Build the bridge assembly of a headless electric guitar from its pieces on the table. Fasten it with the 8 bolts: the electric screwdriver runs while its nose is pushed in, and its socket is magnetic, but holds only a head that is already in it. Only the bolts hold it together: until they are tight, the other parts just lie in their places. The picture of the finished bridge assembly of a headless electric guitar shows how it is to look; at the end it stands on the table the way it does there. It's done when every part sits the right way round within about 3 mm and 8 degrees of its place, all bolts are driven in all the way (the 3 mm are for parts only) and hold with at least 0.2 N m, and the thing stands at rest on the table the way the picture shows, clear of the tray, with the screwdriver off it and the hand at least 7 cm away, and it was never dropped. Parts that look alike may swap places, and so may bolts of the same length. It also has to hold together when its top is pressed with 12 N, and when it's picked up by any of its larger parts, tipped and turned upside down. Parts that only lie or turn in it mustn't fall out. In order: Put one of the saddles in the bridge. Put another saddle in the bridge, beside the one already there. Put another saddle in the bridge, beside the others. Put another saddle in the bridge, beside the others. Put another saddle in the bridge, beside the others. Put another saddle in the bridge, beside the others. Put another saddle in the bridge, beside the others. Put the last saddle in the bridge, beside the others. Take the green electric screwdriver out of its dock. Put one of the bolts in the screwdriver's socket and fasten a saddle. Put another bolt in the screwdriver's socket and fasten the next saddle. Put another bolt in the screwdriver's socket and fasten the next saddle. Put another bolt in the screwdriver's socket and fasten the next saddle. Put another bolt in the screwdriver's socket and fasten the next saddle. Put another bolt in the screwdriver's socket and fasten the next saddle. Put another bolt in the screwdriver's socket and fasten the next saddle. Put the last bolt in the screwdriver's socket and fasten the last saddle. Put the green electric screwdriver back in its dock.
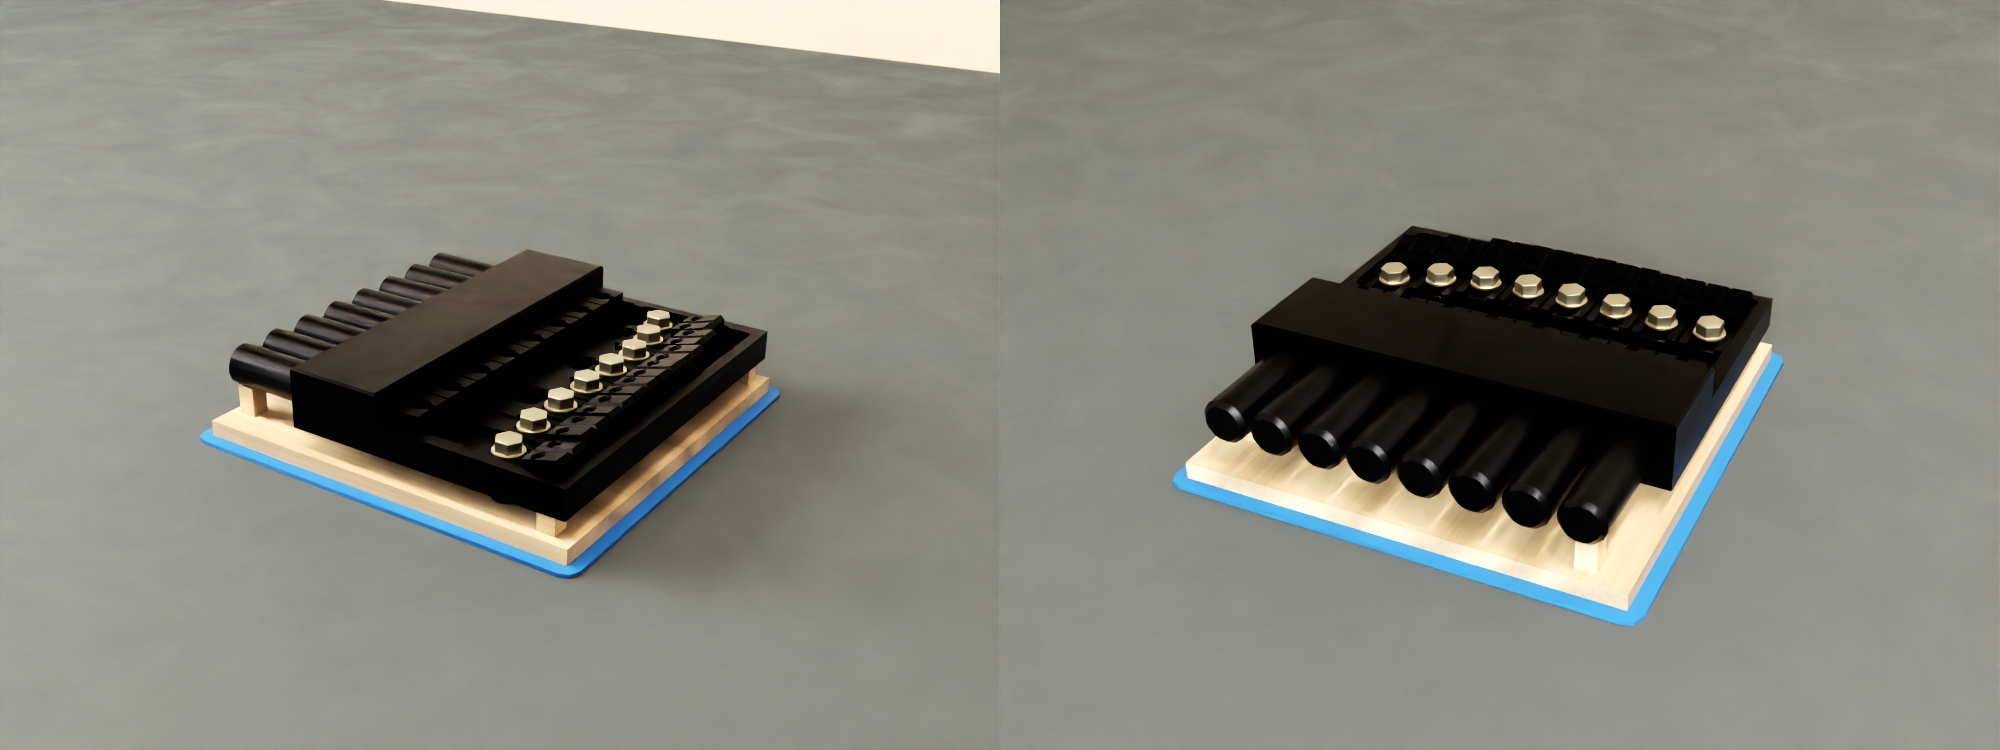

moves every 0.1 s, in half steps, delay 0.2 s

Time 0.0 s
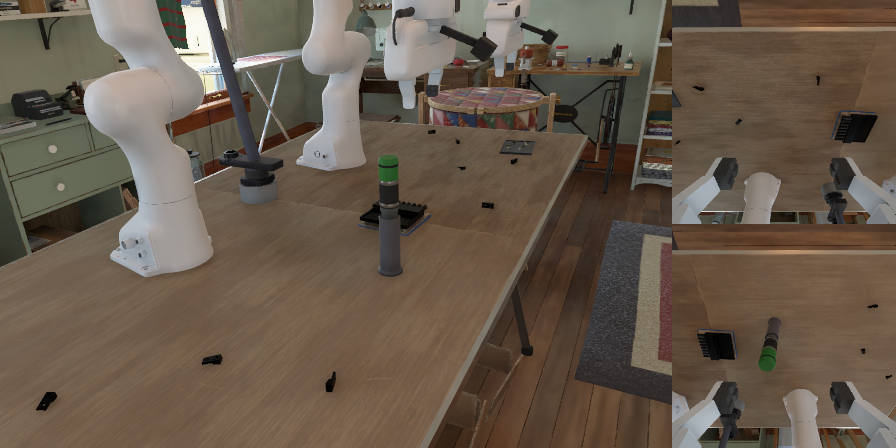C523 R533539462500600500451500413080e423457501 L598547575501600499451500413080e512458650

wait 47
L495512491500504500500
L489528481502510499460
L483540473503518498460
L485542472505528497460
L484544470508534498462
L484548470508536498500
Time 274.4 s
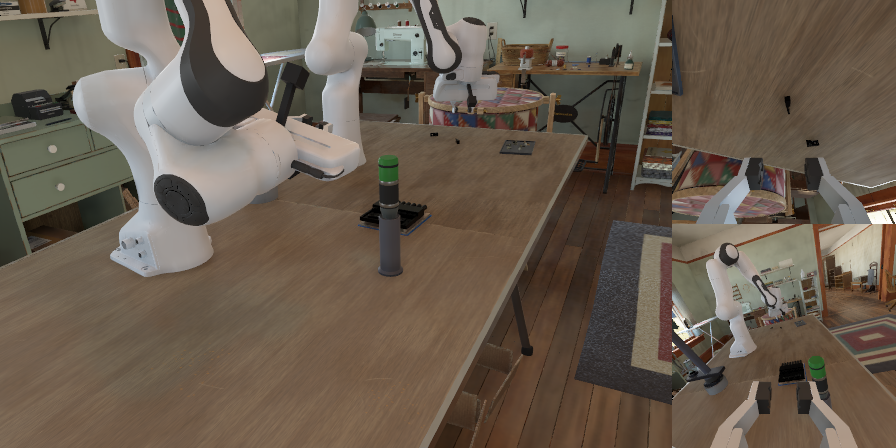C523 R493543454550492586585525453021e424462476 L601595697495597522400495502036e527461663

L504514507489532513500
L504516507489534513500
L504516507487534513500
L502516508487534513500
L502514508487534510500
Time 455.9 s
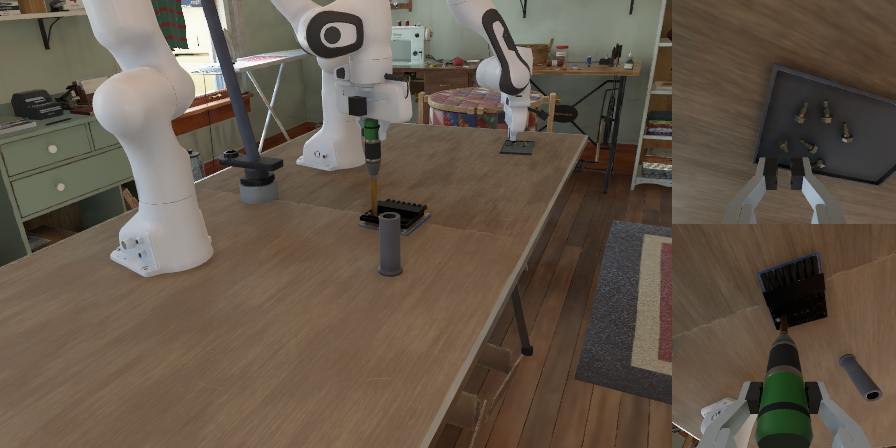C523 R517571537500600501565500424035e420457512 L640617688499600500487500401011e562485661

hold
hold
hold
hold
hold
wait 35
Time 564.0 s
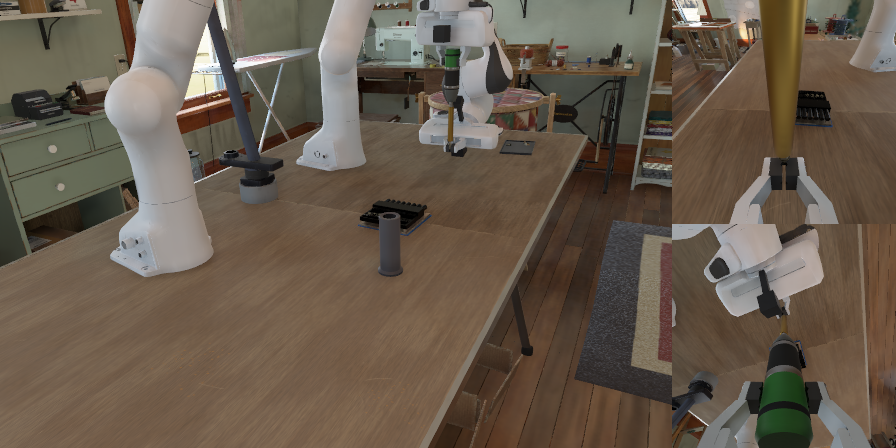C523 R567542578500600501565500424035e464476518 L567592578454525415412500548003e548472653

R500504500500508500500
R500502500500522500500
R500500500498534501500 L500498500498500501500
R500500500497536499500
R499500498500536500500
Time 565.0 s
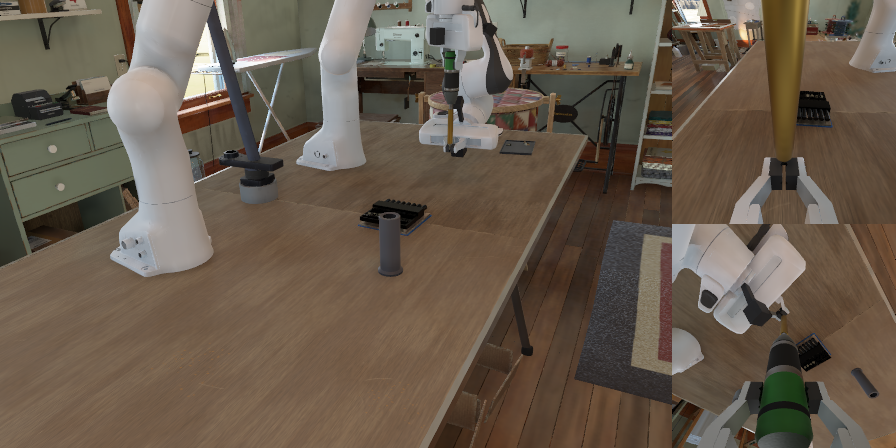C523 R567542578501600501524500403035e463476519 L567592578454524415412500548003e548472653

R498500501500536500500
R499500498500536500500
R500500500500536500500
R500500500498536501500
R500500500498536501500
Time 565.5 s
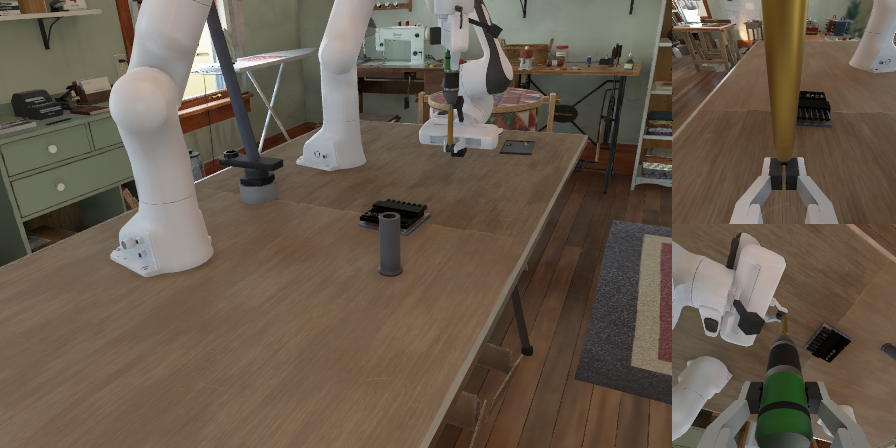C523 R567542578501600501489501401035e462476520 L567592578454524415412500548003e548472653

R499500498500536500500
R500498500500526500500
R500498500500508500500
R500500500498494501500
R500498500500490500500
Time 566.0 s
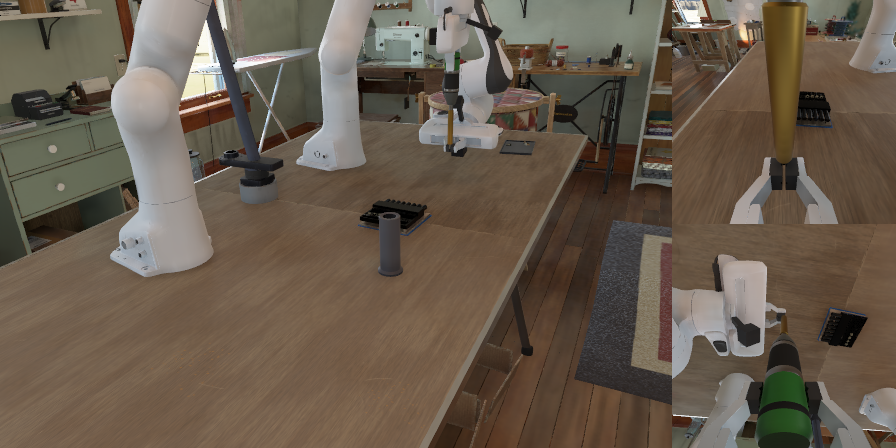C523 R568543578501600500461500408035e462476521 L567592578454524415412500548002e548472653

hold
R500498500500500500500
R500500500498504501500
hold
hold
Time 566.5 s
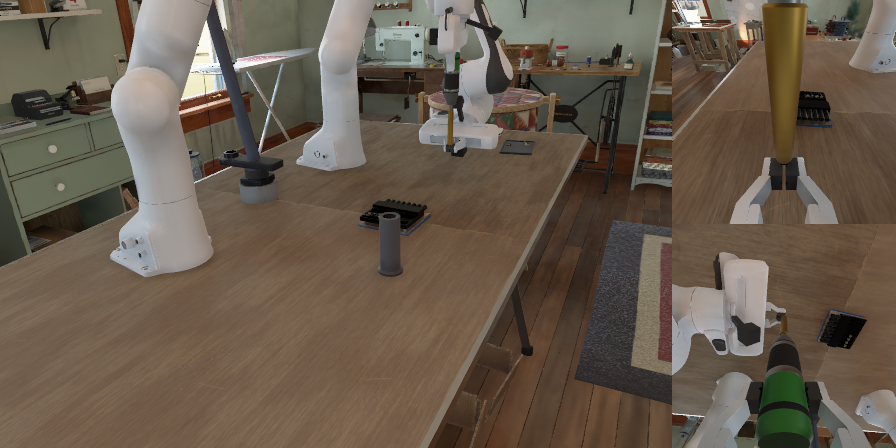C523 R568543578501600500465500406035e462476521 L567592578454524415412500548003e548472653

R499498498500500500500
hold
R500498500
hold
hold
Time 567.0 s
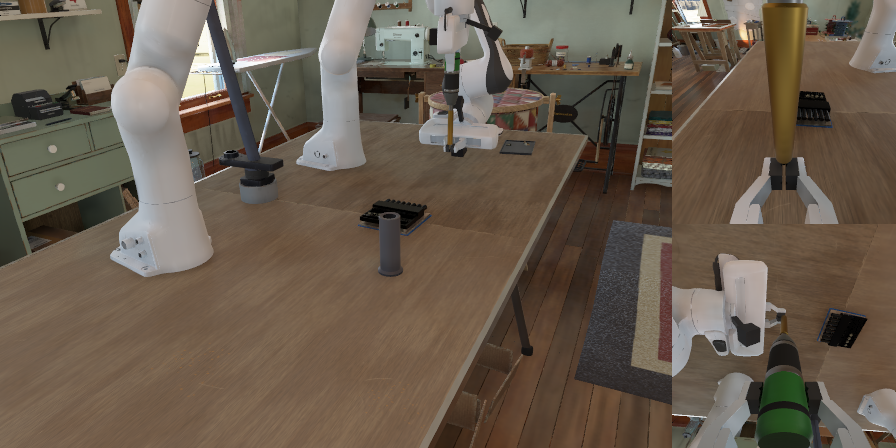C523 R568543578501600500464501407035e462476521 L567592578454524415412500548003e548472653

hold
hold
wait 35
L500500500500500500514
L500502500500500500509
hold
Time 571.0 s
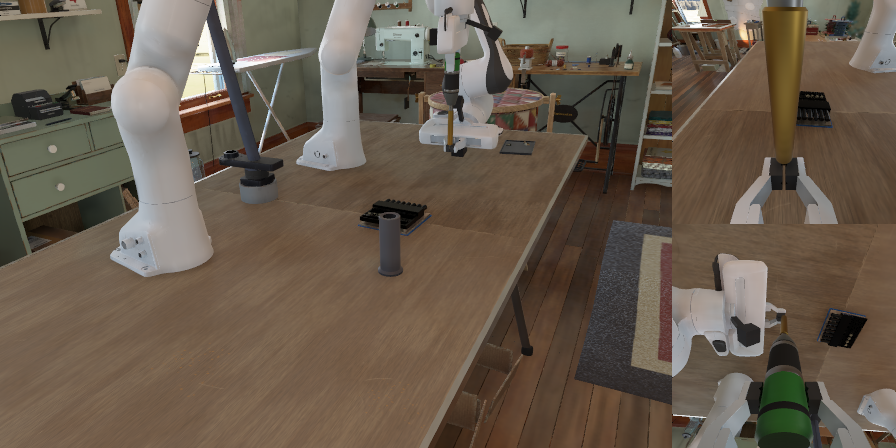C523 R568543578501600500464500407035e462476521 L567592578454524415412500548002e548472653

hold
hold
L504500511
L513500529
R489498490 L527502549504500500500
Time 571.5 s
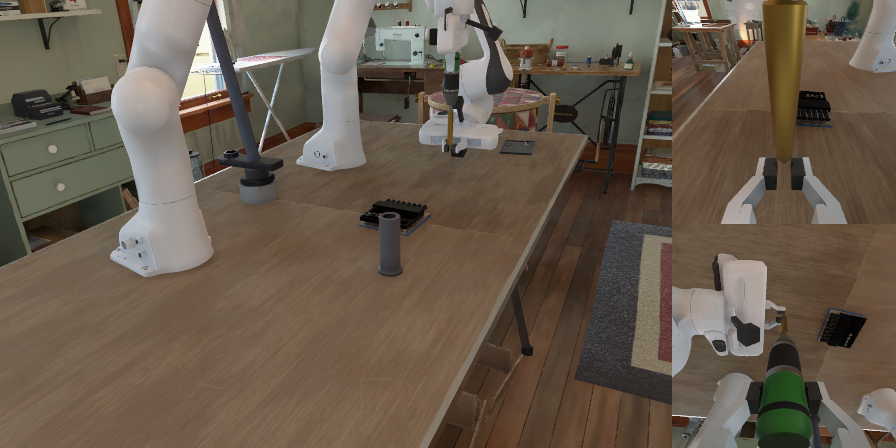C523 R568543578501600500464500407035e462476521 L567592578453524415412500548011e548472654

R476498475 L538502559508500502503
R461498456 L545500564514498503500
R449500439 L548498567522496505500
R442502427 L545496566529494506500
R438502425 L544498565534490505500
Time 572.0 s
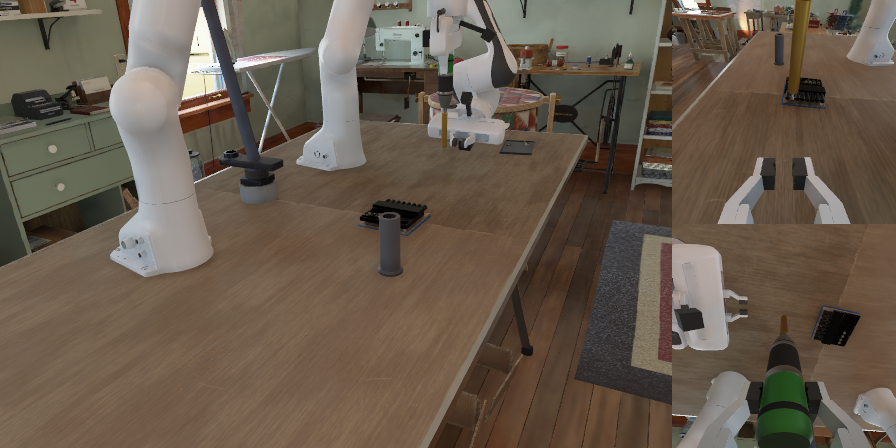C523 R560544569501600500464501407035e454469517 L578592594454532417411492546014e547471658

R437504423 L543500563536490506500
R439506422 L543502560536490506500
R438510425 L545504564538488505500
R439514430 L548502567538486505500
R437522431 L548500567537484503500
